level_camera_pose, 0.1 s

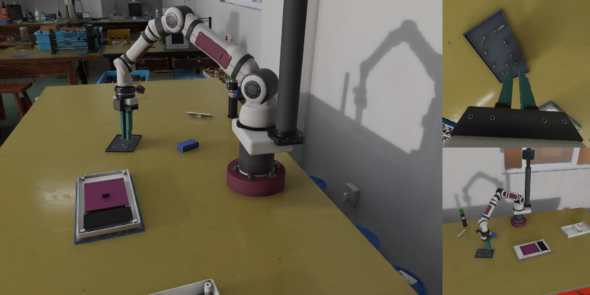R -329 495 1206, -5 99 -9, 85 0 -53, 12. Camera 1303, 0 41 91, 100 0 0
R418624552495599491585500447012

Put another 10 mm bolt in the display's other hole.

R418626561497599489597500477012
